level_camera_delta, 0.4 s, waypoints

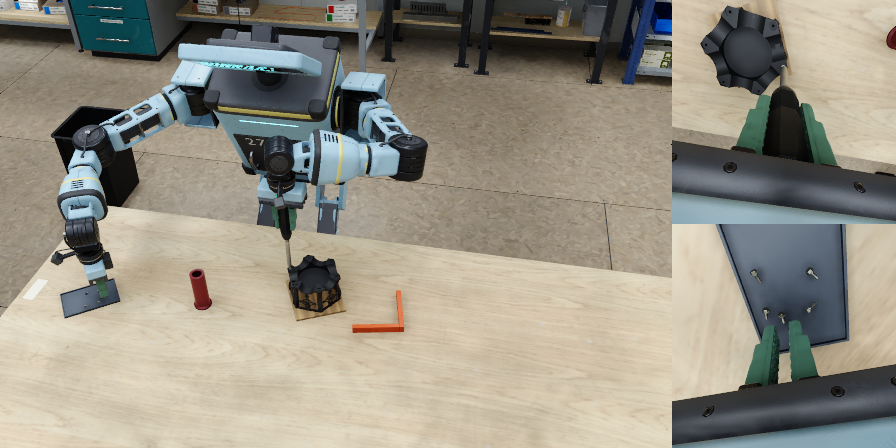R -668 1306 1328, 0 100 1, -40 0 92, 12. L -157 1096 1337, 0 100 1, -97 0 23, 28. Base. Camera 2098, -2 64 77, 100 3 0

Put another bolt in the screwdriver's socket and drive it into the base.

R502518502500502500500 L500499500500500500472 B500500500
